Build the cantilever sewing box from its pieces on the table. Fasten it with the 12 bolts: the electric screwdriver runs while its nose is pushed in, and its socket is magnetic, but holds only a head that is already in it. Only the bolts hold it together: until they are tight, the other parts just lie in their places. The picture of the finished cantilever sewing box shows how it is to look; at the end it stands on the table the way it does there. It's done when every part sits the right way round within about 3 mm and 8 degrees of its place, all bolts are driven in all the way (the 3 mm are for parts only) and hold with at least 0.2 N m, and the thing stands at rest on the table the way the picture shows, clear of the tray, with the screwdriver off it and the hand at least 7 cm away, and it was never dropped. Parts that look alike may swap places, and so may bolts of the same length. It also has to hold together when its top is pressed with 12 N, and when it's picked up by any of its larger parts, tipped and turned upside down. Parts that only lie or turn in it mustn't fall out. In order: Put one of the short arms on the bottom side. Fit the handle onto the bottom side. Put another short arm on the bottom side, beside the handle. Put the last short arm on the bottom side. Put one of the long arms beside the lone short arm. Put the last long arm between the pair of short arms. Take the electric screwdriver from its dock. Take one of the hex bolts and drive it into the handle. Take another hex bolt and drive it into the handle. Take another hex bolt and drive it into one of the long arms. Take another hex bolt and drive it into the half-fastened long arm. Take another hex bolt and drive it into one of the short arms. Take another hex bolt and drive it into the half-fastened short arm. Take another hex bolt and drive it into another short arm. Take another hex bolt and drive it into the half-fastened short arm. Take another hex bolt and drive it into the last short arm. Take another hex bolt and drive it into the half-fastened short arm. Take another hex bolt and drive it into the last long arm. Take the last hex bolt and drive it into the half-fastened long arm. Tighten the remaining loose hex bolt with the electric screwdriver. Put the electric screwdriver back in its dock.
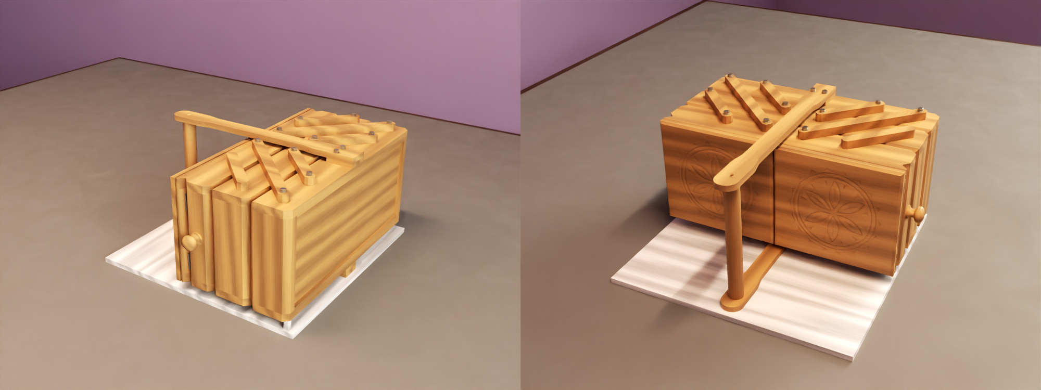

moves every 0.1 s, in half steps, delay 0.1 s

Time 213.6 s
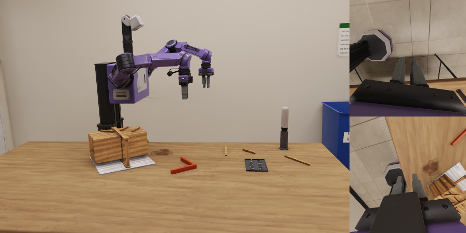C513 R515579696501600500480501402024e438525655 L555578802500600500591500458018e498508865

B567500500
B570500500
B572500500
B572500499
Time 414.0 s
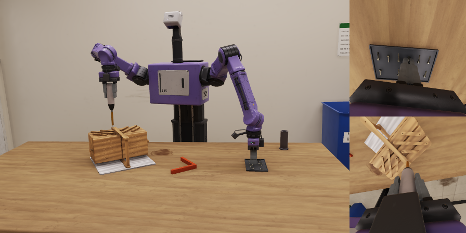C513 R414568662500600500401500515036e388511742 L587646609502600499527500596002e564519647

R500500500
R500496500
R500494500
hold
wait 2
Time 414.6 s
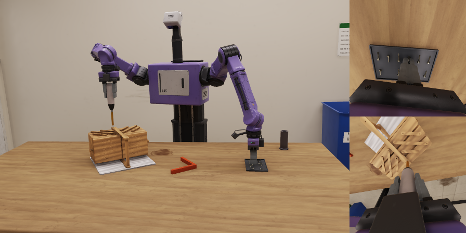C513 R414567662500600500401500515036e388511742 L587646609502600499527500596002e564519647

R502498501
R502504501
hold
hold
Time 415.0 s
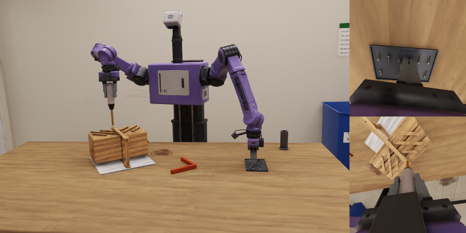C513 R414568662500600500401500515036e388511742 L587646609502600499527500596002e564519647

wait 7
R501500498
R501502498
R501506498
R503510499
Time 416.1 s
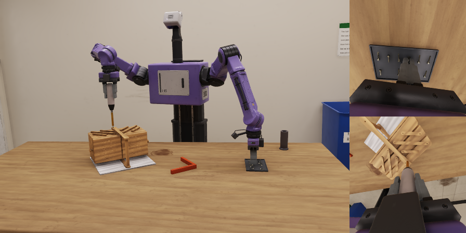C513 R414568662500600500401500515036e388511741 L587646609502600499527500596002e564519647

R503510499
hold
hold
R500504500
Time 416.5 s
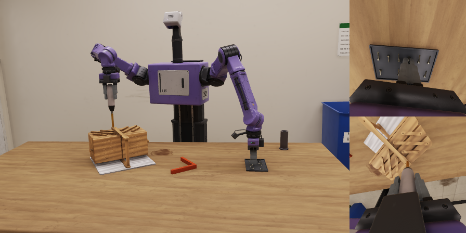C513 R414570662500600500401500515036e388511741 L587646609502600499527500596002e564519647

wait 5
R500500500
R498498499
R497498501
hold
R500498500
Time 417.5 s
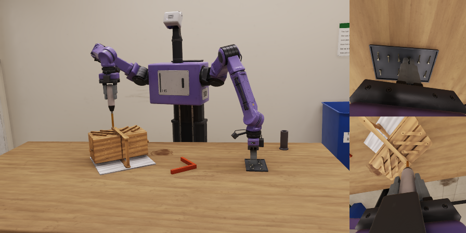C513 R414570662500600500401500515036e388511741 L587646609502600499527500596002e564519647

R503500499
hold
hold
hold
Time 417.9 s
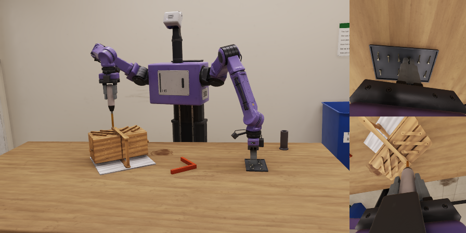C513 R414570662500600500401500515036e388511741 L587646609502600499527500596002e564519647

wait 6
R503498499
R504498497
hold
hold
hold
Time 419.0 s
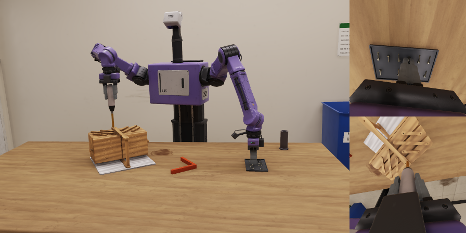C513 R414570661500600500401500515036e388511741 L587646609502600499527500596002e564519647

R500498500
hold
hold
hold
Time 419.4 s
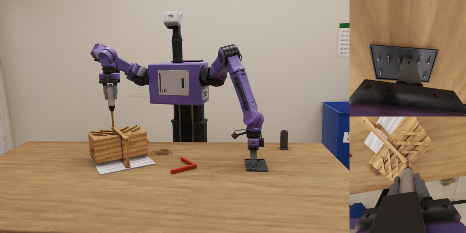C513 R414570661500600500401500515036e388511741 L587646609502600499527500596002e564519647

hold
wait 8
R500500500
R500502500
R499506502
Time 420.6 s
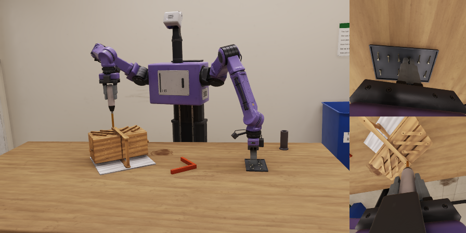C513 R414570661500600500401500515036e388511741 L587646609502600499527500596002e564519647

R499510502
R498512499
R498510499
hold
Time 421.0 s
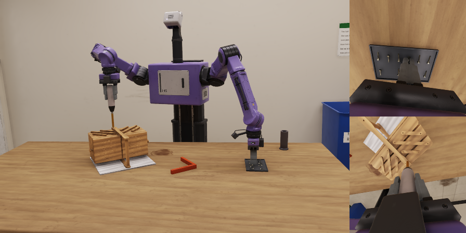C513 R414570662500600500401500515036e388511741 L587646609502600499527500596002e564519647

hold
hold
hold
R498506499
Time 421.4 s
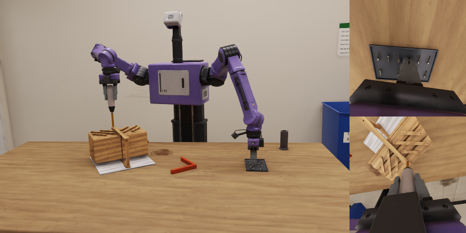C513 R414571662500600500401500515036e388511741 L587646609502600499527500596002e564519647

hold
hold
hold
hold
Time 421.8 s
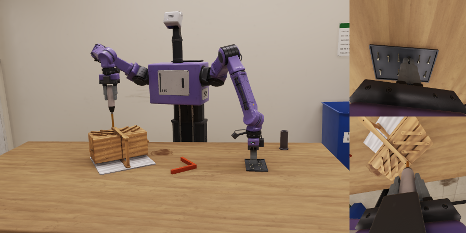C513 R414571662500600500401500515036e387511741 L587646609502600499527500596002e564519647

hold
hold
hold
hold
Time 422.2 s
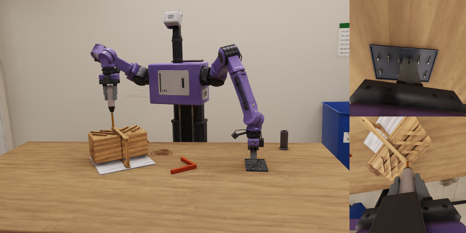C513 R414571662500600500401500515036e387511741 L587646609502600499527500596002e564519647

hold
hold
hold
hold
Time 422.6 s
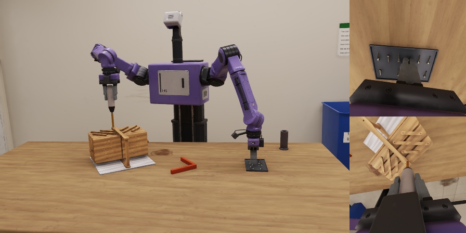C513 R414571662500600500401500515036e387511741 L587646609502600499527500596002e564519647

hold
hold
hold
hold
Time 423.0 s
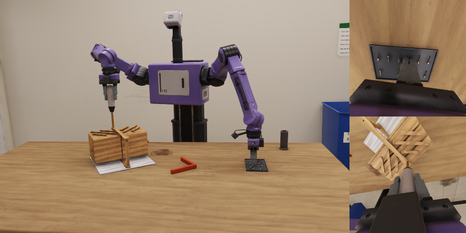C513 R414571662500600500401500515036e387511741 L587646609502600499527500596002e564519647

hold
L498490499
L496476500
L470458504502498508500
